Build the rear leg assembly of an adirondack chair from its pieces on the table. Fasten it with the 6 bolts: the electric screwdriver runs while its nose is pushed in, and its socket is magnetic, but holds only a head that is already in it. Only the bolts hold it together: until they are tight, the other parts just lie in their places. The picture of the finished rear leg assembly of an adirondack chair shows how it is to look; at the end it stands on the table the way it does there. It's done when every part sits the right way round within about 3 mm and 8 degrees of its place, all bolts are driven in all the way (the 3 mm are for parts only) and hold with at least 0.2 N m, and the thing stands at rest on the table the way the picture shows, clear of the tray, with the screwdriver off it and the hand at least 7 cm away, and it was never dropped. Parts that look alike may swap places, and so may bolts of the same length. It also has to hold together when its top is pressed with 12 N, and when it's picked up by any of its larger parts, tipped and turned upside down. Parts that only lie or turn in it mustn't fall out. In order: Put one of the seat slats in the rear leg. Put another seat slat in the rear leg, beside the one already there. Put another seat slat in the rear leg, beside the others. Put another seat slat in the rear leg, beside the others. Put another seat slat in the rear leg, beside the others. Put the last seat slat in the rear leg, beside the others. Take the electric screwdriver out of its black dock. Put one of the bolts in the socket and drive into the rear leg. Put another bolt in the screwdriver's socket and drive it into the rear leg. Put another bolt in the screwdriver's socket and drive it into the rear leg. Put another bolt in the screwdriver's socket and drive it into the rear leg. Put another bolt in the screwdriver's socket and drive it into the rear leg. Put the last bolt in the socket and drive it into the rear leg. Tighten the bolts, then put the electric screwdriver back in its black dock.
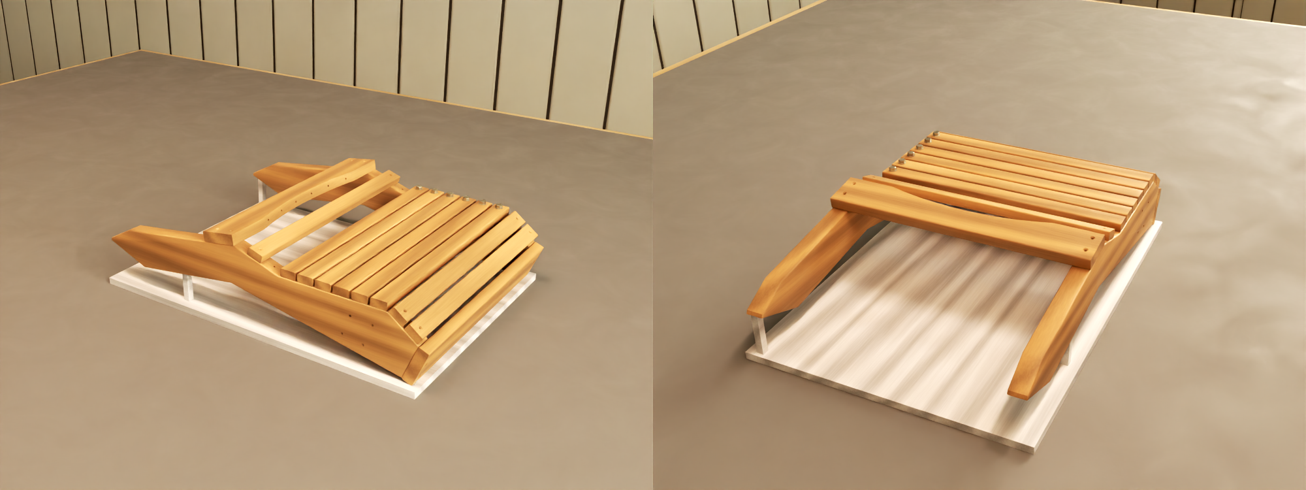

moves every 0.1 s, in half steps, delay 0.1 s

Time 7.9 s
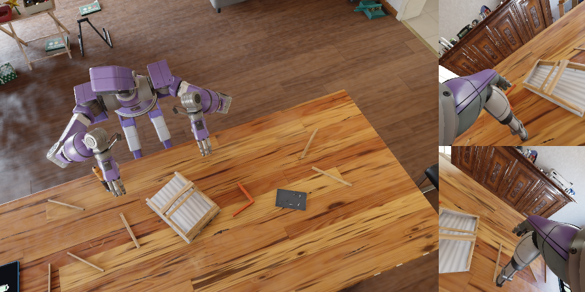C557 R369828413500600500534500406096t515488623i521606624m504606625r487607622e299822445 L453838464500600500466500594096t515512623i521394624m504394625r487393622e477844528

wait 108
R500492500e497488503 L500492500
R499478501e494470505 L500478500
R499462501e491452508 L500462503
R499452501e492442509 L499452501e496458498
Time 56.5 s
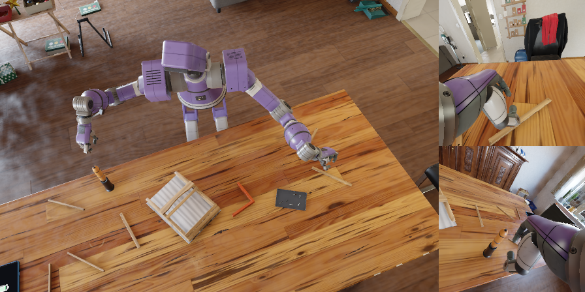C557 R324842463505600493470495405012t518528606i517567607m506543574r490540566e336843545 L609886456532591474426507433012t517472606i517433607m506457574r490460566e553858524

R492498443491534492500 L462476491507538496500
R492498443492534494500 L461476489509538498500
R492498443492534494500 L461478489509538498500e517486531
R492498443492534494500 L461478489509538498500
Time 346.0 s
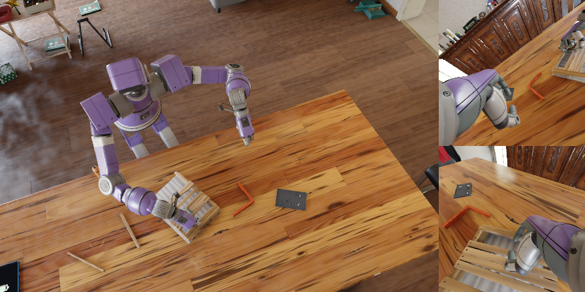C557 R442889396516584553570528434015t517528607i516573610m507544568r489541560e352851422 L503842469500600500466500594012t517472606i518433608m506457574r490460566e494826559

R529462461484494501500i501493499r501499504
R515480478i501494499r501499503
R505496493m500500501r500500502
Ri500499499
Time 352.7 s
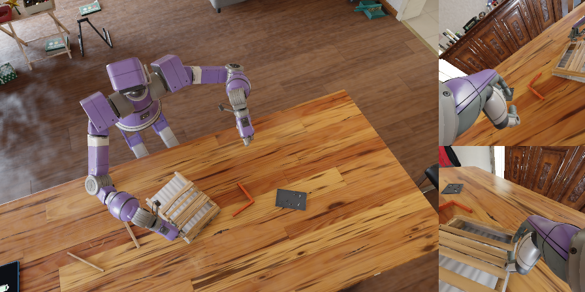C557 R424891382521590538573512432013t517528607i517567608m507543574r490541566e335852422 L503842469500600500466500594012t517472606i518433608m506457574r490460566e494826559

R500506500
R500506500
R500506500
R500506500
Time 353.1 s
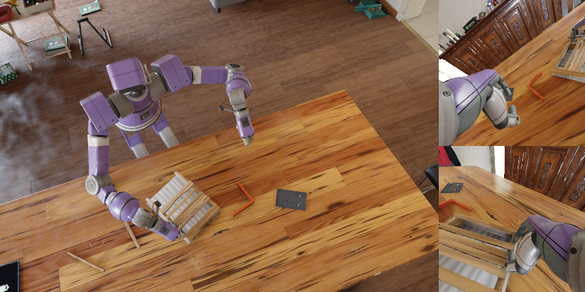C557 R424893382521590538573512432013t517528607i517567608m507543574r490541566e336852423 L503842469500600500466500594012t517472606i518433608m506457574r490460566e494826559

R500506500
R500500500
hold
hold
hold
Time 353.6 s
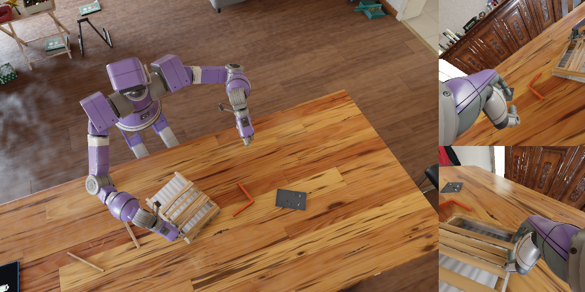C557 R424893382521590538573512432013t517528606i517567608m507543574r490541566e336852423 L503842469500600500466500594012t517472606i518433608m506457574r490460566e494826559

hold
Rt500499500
hold
R499500501
hold
R497500503
R496500504
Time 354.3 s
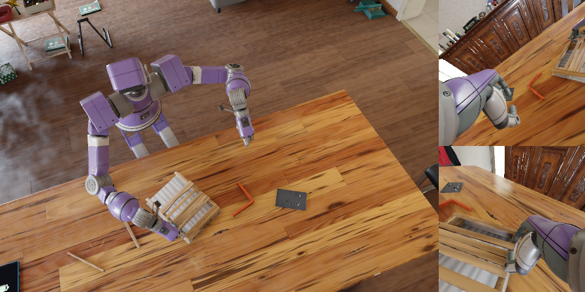C557 R424893382521590538573512432013t517527606i517567608m507543574r490541566e335852423 L503842469500600500466500594012t517472606i518433608m506457574r490460566e494826559

R494500505
R494500505t500501500
R496500504
R497500503
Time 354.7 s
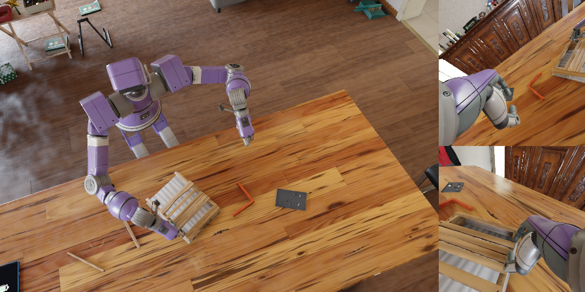C557 R423893383521590538573511432013t517527606i517567608m507543574r490541566e334853423 L503842469500600500466500594012t517472606i518433608m506457574r490460566e494826559

R499500501
hold
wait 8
R501492499
R506482498501500501500
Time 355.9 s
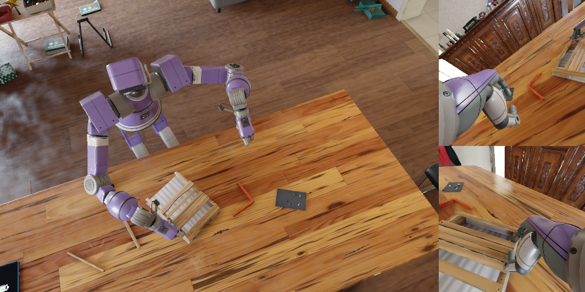C557 R422893383521590538573512432013t517528606i517567608m507543574r490541566e333853423 L503842469500600500466500594012t517472606i518433608m506457574r490460566e494826559

R528472502503500503500
R553472509504500504500
R574472514505498506500
R585474518507500507500
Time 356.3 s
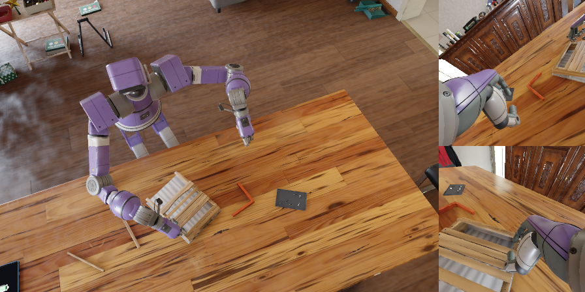C557 R428888384519590539572514433013t517528606i517567608m507543574r490541566e339851422 L503842469500600500466500594012t517472606i518433608m506457574r490460566e494826559

R590474519508500509500
R584478519507500507500
R556486512504500504500
R521494505
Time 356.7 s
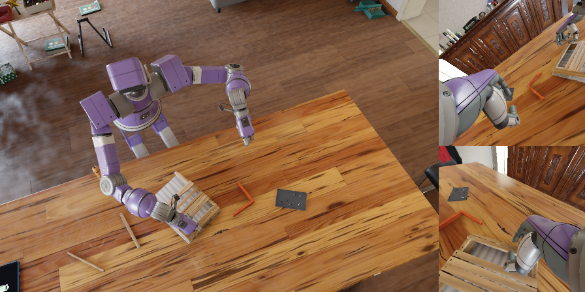C557 R447883388514588545572522434013t517528606i517567608m507543574r490541566e359846420 L503842469500600500466500594012t517472606i518433608m506457574r490460566e494826559

hold
hold
hold
hold
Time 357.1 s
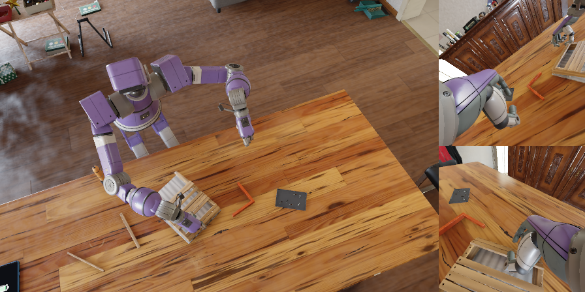C557 R448882388514588545572522434013t517528606i517567608m507543574r490541566e360846420 L503842469500600500466500594012t517472606i518433608m506457574r490460566e494826559

hold
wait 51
R495498497499502501500
R475492490497506503500
R453484483496512504500
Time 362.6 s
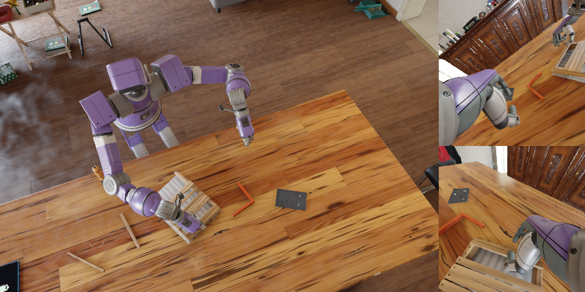C557 R447882388514589544571522433013t517528606i517567608m507543574r490541566e359846420 L503842469500600500466500594012t517472606i518433608m506457574r490460566e494826559

R429476475493518507500
R413470468492522509500
R404468468491524511500
R403468469491526511500e421484490
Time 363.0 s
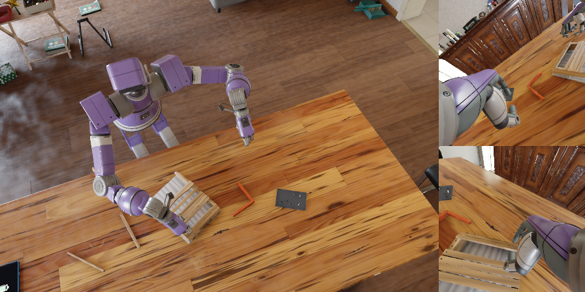C557 R429876381515592536558522421013t517528606i517567608m507543574r490541566e344846418 L503842469500600500466500594012t517472606i518433608m506457574r490460566e494826559

R403466469490526509500
R403468466491524511500
R403468466491524511500
R406468466491524511500
